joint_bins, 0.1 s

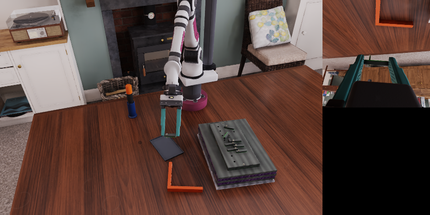R joints 33 17 120 82 9 84, 429 -238 962, 63 -24 -74, 36 93 0, 43. Camera 1127 -416 1604, -79 17 -59, 25 97 -5

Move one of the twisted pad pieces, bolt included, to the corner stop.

128 131 126 168 131 85 124
